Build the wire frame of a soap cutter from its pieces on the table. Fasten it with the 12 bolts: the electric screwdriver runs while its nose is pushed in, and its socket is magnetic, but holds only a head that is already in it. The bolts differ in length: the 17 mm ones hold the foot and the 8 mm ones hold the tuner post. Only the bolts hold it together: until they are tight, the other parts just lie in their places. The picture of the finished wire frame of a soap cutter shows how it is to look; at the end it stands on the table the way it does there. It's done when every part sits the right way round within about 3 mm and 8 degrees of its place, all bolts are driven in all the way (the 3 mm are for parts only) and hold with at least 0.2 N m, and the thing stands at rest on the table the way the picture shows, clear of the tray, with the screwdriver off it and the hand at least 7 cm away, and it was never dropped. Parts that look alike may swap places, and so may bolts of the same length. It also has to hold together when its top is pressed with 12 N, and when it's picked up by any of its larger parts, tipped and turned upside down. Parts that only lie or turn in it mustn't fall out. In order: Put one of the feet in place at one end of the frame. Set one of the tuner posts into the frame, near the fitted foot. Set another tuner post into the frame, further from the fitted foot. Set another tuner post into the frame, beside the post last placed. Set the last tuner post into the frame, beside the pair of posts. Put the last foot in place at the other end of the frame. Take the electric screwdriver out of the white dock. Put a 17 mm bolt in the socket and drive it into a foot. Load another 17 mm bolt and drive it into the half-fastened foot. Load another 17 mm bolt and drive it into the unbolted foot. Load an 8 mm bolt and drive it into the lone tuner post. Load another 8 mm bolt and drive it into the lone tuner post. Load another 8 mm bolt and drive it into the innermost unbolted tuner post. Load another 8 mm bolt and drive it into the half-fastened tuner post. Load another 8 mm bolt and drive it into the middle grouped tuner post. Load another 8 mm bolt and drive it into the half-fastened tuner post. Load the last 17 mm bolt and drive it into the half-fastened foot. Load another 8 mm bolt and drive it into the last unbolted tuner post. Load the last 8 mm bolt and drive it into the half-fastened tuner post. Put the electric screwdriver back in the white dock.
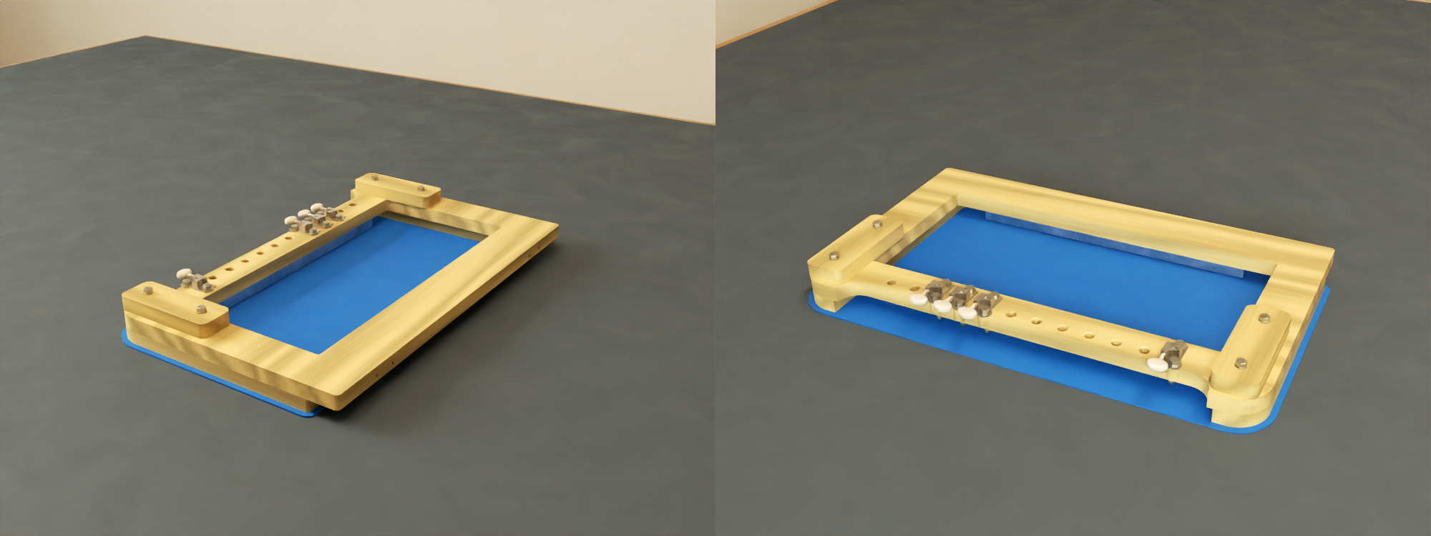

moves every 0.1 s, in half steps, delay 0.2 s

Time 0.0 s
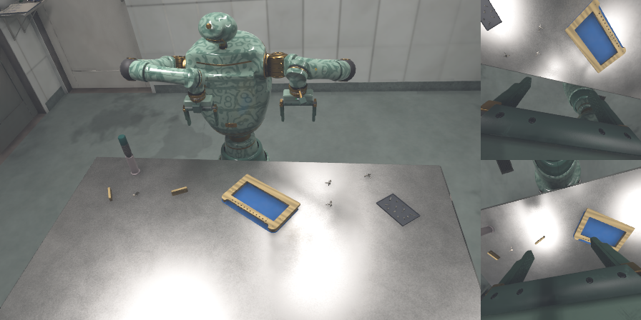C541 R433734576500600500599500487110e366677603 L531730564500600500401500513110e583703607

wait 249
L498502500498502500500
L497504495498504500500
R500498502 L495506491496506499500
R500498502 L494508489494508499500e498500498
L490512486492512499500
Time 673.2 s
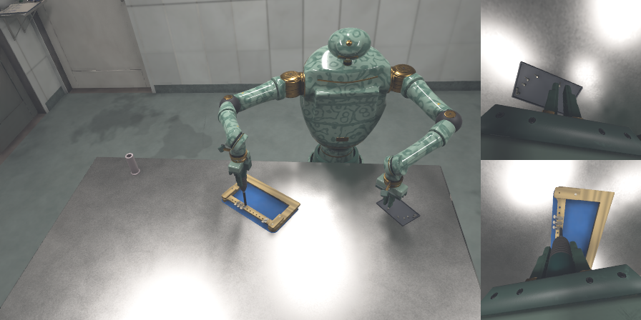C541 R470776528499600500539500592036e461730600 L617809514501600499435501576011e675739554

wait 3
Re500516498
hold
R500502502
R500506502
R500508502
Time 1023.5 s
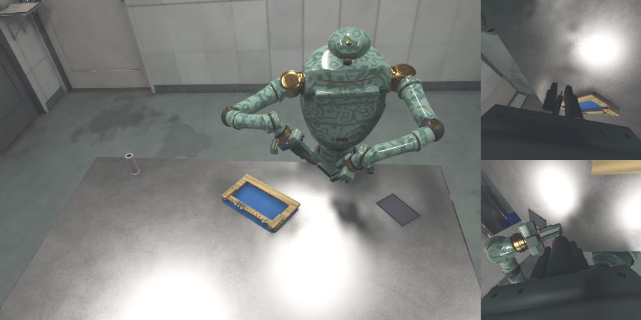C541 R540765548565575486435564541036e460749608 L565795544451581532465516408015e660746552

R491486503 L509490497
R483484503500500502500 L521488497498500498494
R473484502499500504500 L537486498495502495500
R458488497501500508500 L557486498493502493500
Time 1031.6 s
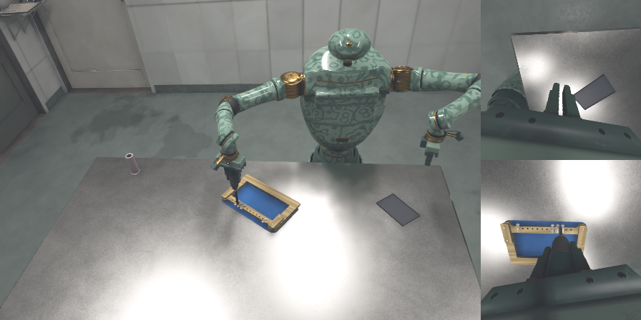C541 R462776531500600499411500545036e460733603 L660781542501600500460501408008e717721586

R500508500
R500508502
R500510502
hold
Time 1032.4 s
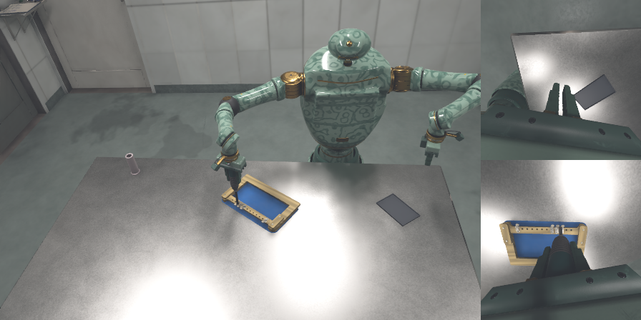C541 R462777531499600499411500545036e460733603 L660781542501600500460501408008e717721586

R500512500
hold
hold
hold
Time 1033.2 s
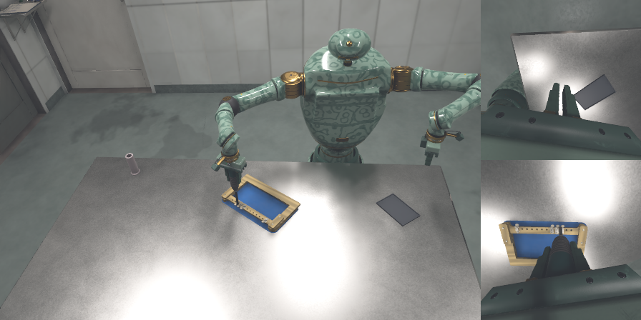C541 R462777531499600499411499545036e460733603 L660781542501600500460501408008e717721586

hold
R500510500
R500512500
hold
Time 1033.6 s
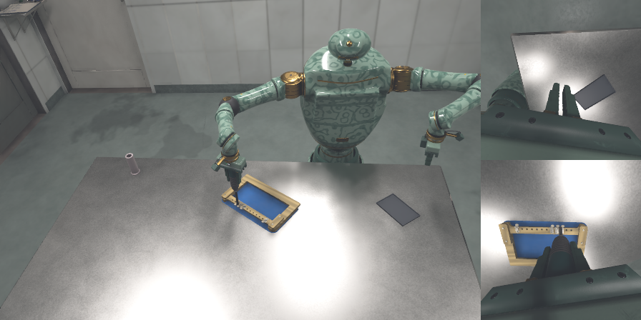C541 R462777531499600499411499545036e460734603 L660781542501600500460501408008e717721586

hold
hold
hold
hold
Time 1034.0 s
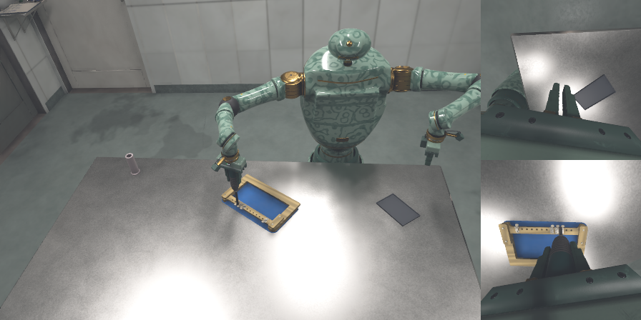C541 R462778531499600499411499545036e460734603 L660781542501600500460501408008e717721586

hold
hold
R500512502
hold
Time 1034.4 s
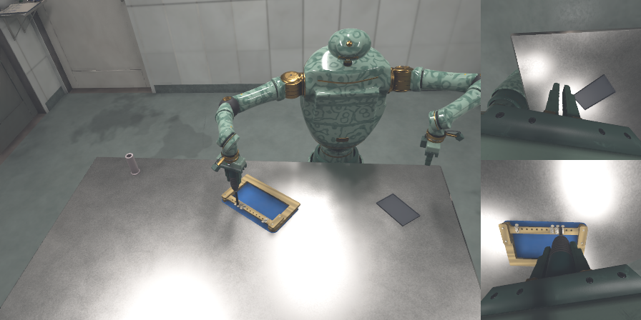C541 R462778531499600499411499545036e460734603 L660781542501600500460501408008e717721586

hold
hold
hold
hold
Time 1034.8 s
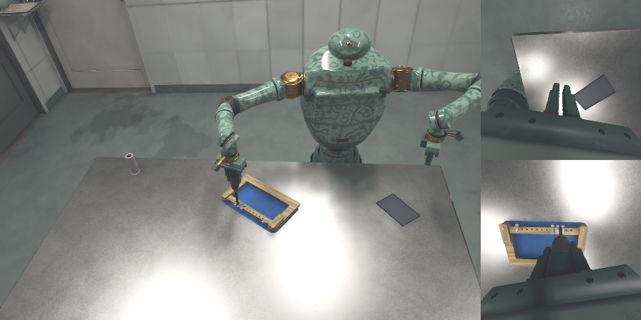C541 R462778531499600499411500545036e460734604 L660781542501600500460501408008e717721586

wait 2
R500506500
R500482500
R500460500
R500466502
R502478502
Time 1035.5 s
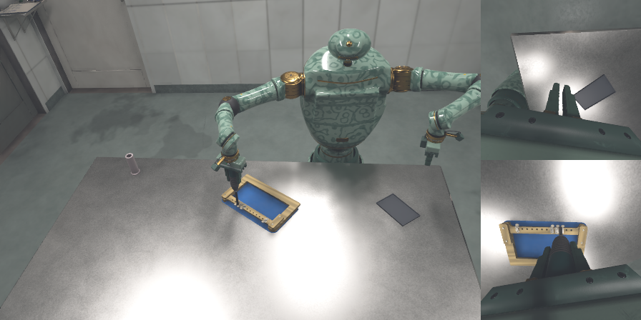C541 R462776531499600500411499545036e460733603 L660781542501600500460501408008e717721586

hold
hold
hold
hold
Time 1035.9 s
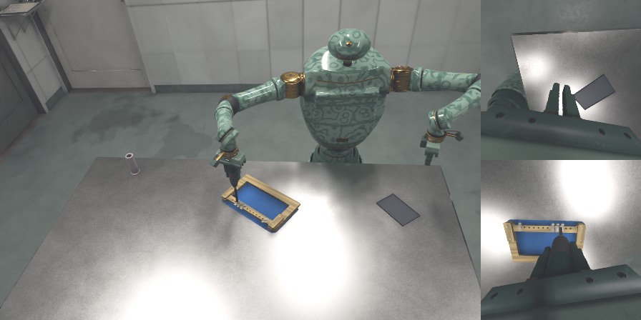C541 R462772531499600500411500545036e460731603 L660781542501600500460501408008e717721586

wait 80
R500494502
R500488502
R502480502
R502472502
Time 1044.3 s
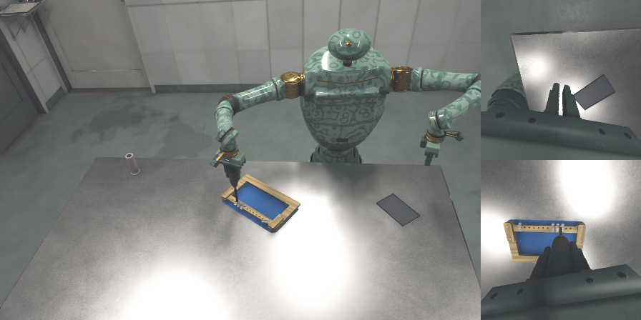C541 R462772531500600500411500545036e460731603 L660781542501600501460501408008e717721586

R500468502
R500468500
R502472500
R500478502
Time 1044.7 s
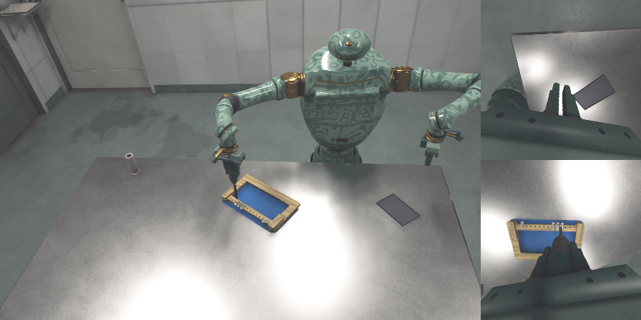C541 R462766531499600500411500545036e460729602 L660781542501600500460501408008e717721586

R500486502
hold
hold
hold
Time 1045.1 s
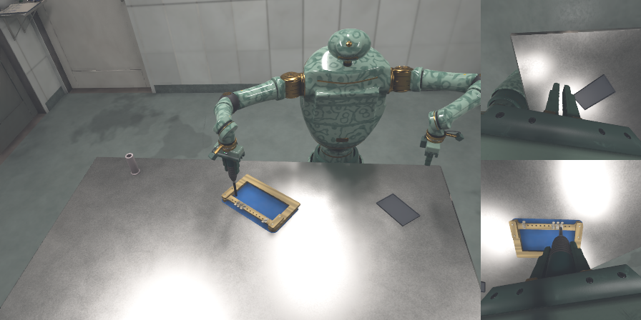C541 R462763531500600500411500545036e461727602 L660781542501600500460501408008e717721586

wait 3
B500496497
B501487489
B501474480
B501462470
B501453463
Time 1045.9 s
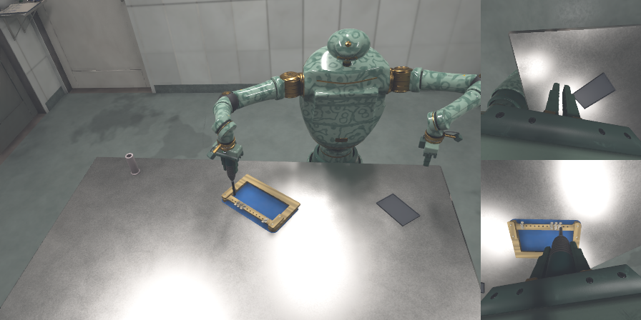C541 R459762533499600500411499546036e458727603 L657781541500600500459500409008e714721585

B501447459
R500496502 B501446458
B501447458
B501452462
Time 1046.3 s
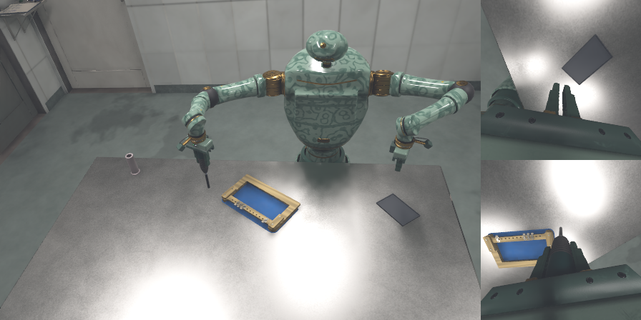C541 R426763549499600500417500555036e433727619 L624781536501600500450501414008e686721574

B501460469
B501472478
B501485488
B502491493
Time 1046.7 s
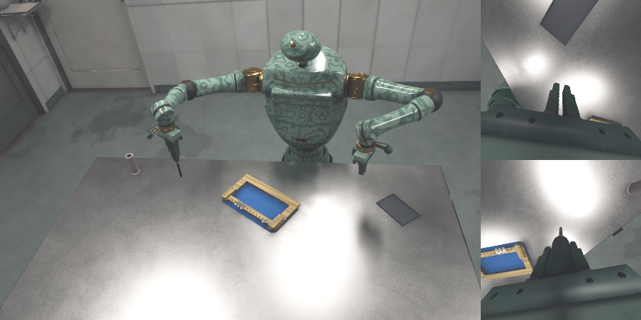C541 R394763570500600500424500564036e410727639 L590781535501600500440501420008e656721565

B505485488
B508472477
B512459467
B514450460
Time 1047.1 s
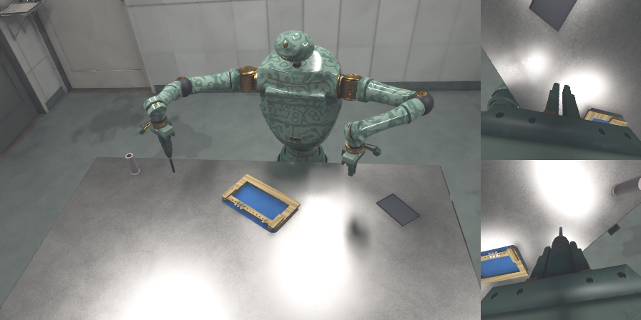C541 R387762576499600500426499567036e403727645 L580782534500600500437500422008e646721563

B515445456
B515445456
B514449459
B512457465
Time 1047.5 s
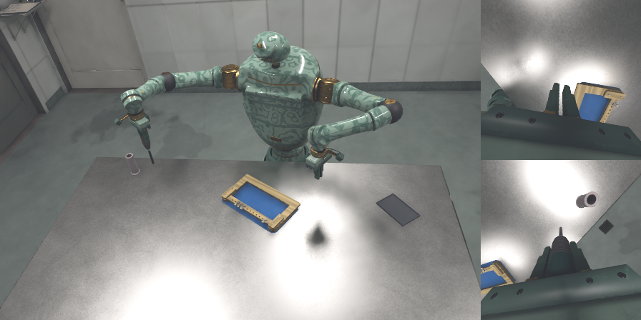C541 R355763597499600500434500575036e380727663 L543781533501600500429501430008e613721554

B510469475
B506483487
hold
hold
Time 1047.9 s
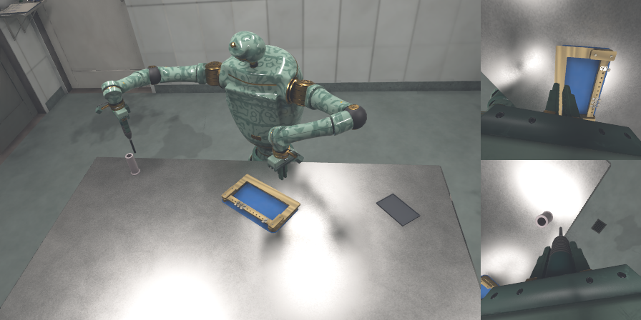C541 R329763619500600500442500582036e362727682 L510781536501600500422501437008e582721548

hold
hold
hold
hold
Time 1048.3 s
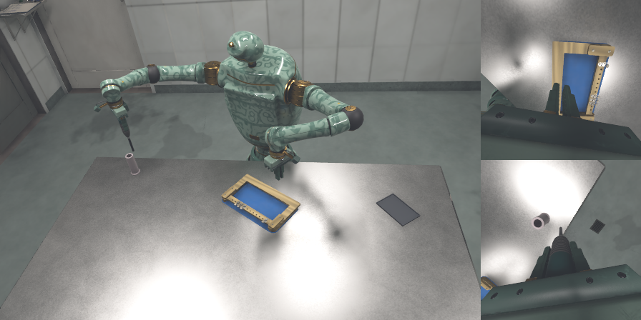C541 R329763620499600500443500582036e361727683 L508781536501600500422501438008e580721548

hold
hold
hold
hold
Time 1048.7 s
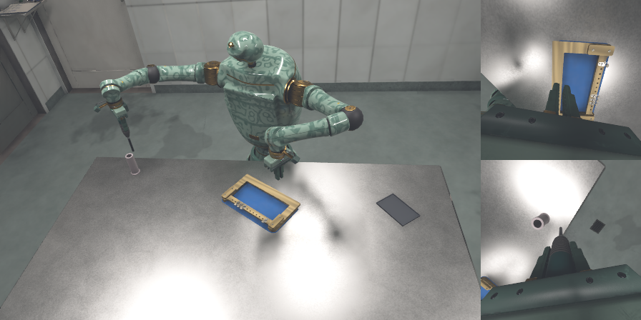C541 R328763620499600500443500582036e361727683 L508781536501600500422501438008e580721548

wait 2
R501490494
R502482486
R505468472
R505458460
R505446446e510454443
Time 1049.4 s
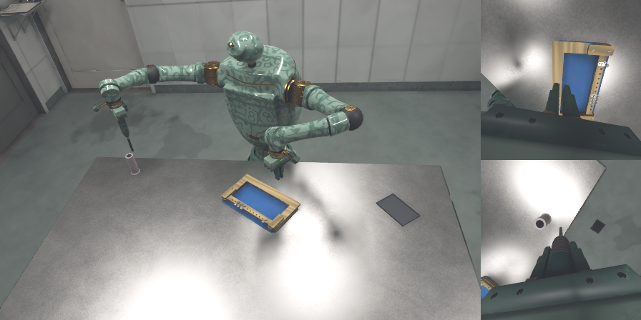C541 R329761617499600500443500582036e361726681 L508781536501600500422501438008e580721548

R506440440
R505444444
R505458456
R503476472
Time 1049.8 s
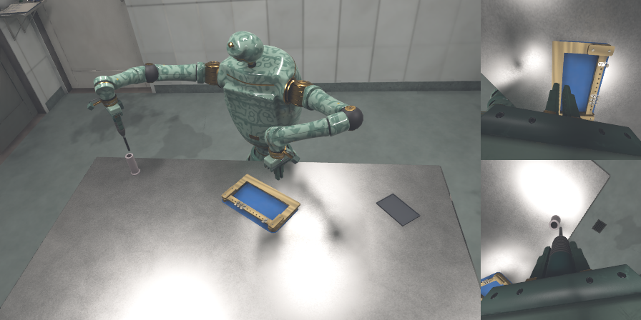C541 R330750606500600500443500582036e363718669 L508781536501600500422501438008e580721548

R500492486
R501500494
R502502498
hold
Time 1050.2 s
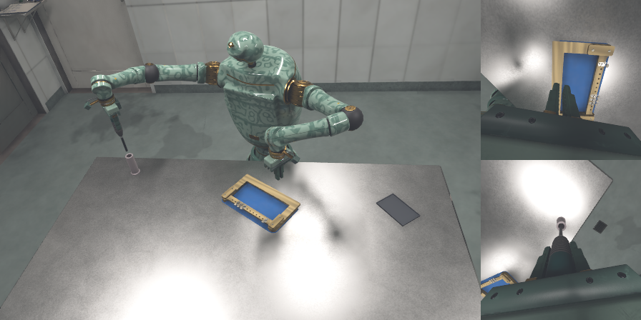C541 R330746600499600500443499582036e365714660 L508781536501600500422501438008e580721548

R502498502
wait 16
R502498502
R502504502
R501512504
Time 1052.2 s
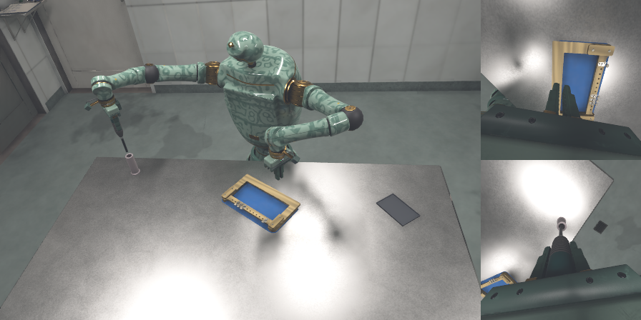C541 R330747600499600500443500582036e365714660 L508781536501600500422501438008e580721548

R501522504
R501536506
R501552506
R499562506
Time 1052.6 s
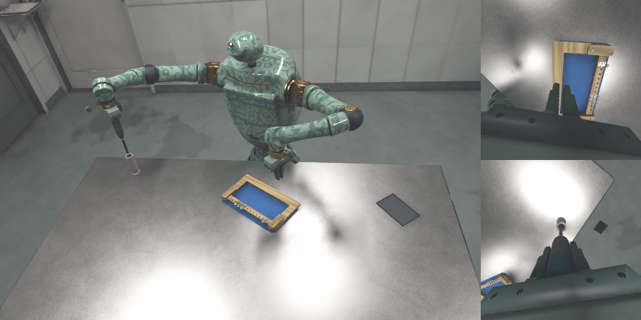C541 R330750600499600500443499582036e364716662 L508781536501600500422501438008e580721548

R499570504
R500568502
R500562502
R502552500
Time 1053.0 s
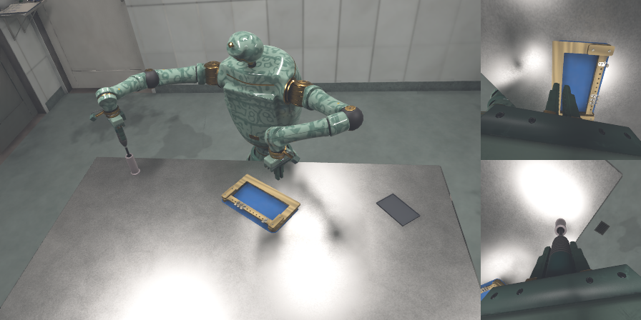C541 R330764601499600500443500582036e362724665 L508781536501600500422501438008e580721548

R502536500
R502522502
R502508502
hold
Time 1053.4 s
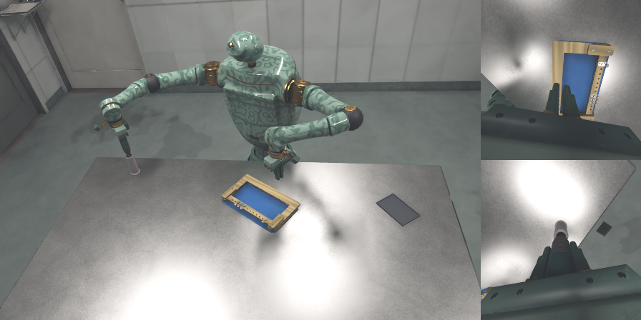C541 R330777601499600500443500582036e362731666 L508781536501600500422501438008e580721548

hold
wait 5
R502498502
R502500502
R502504502
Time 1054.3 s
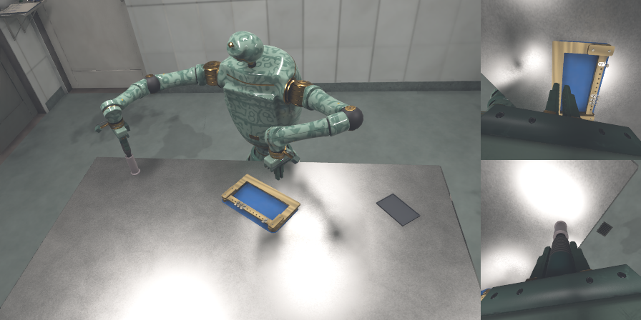C541 R330778601499600500443500582036e362732667 L508781536501600500422501438008e580721548

R502504500
R502506502
R502506502
R502506502
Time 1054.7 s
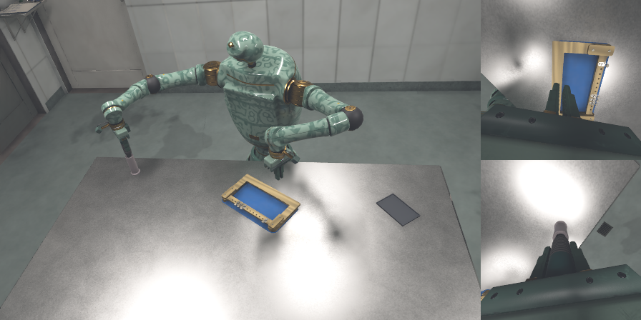C541 R330779601499600500443500582036e362732667 L508781536501600500422501438008e580721548

R502494502
hold
hold
hold
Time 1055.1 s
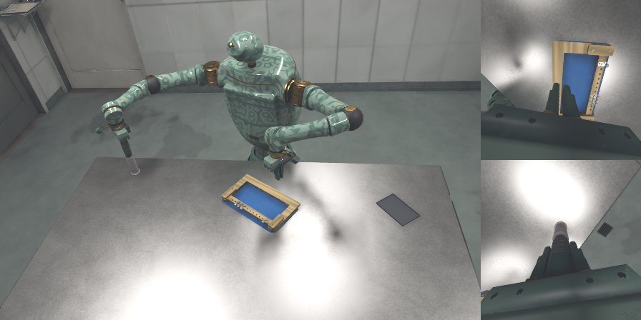C541 R330780601499600500443500582036e362733667 L508781536501600500422501438008e580721548

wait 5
R504498503
R504500503
hold
R502500500
hold
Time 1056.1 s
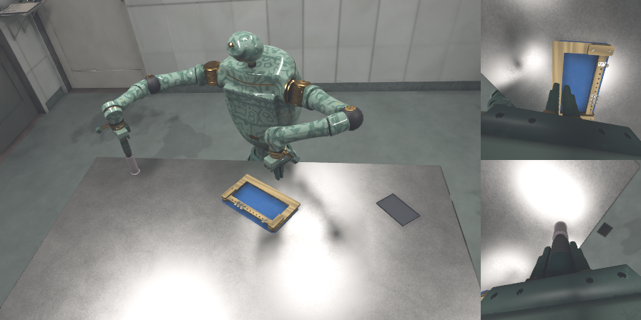C541 R330780601499600499443500582036e362733667 L508781536501600500422501438008e580721548

R502498502
hold
R502498502
hold
R502500502
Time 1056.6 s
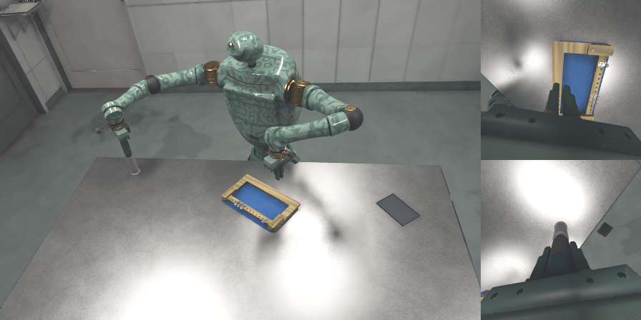C541 R330780601499600499443500582036e362733667 L508781536501600500422501438008e580721548

hold
hold
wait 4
Re500490500
hold
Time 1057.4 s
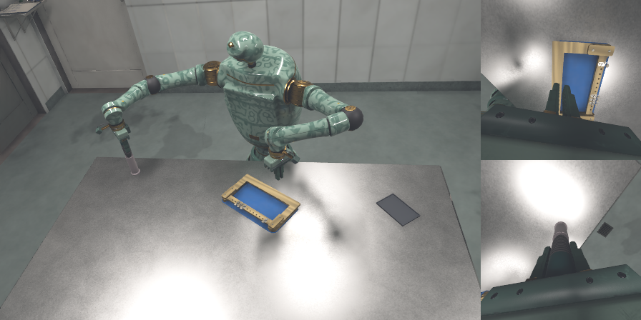C541 R330780601499600499443500582036e362733667 L508781536501600500422501438008e580721548

R502498502500500498527
hold
hold
hold
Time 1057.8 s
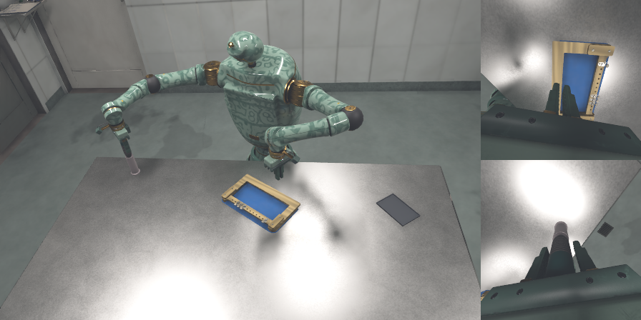C541 R330781601500600499443500582061e362732667 L508781536501600500422501438008e580721548

R502494500
R502486502
R502470502
R500450502
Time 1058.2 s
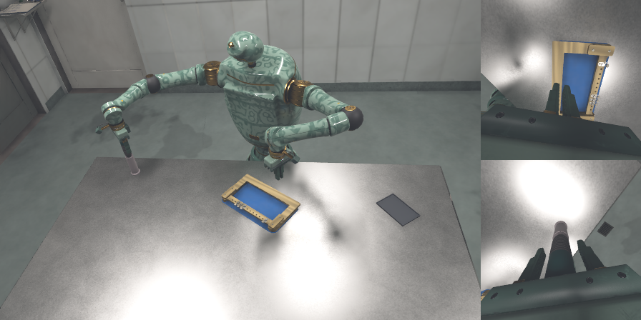C541 R330780601500600500443500582063e362732667 L508781536501600500422501438008e580721548

R500430500
R502416502
R502418502
R502432500
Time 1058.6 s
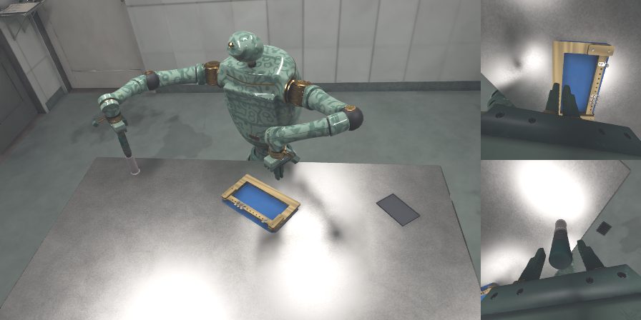C541 R330768601500600499443500582063e362727666 L508781536501600500422501438008e580721548

R500454498
R500474500
R502488500
hold
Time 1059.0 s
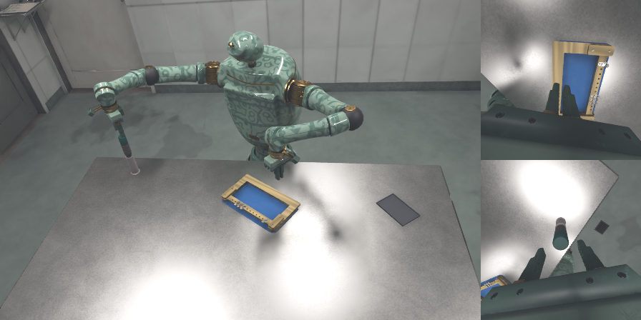C541 R330755601500600500443500582063e363719664 L508781536501600500422501438008e580721548

hold
hold
hold
hold
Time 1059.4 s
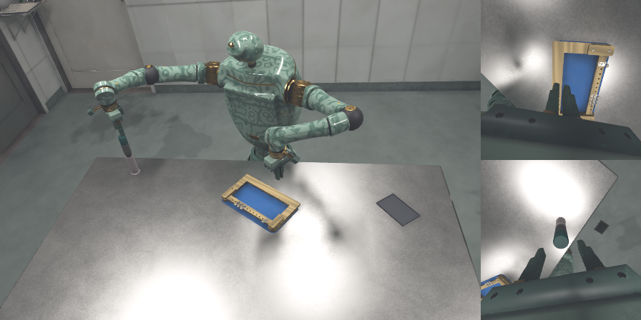C541 R330754601500600500443500582063e364718664 L508781536501600500422501438008e580721548

hold
hold
hold
R500498502
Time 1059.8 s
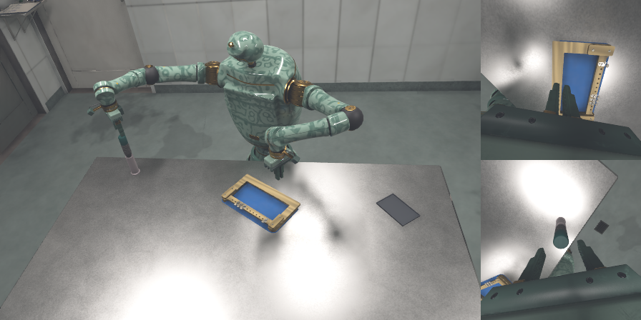C541 R330754601500600500443500582063e364718664 L508781536501600500422501438008e580721548

done
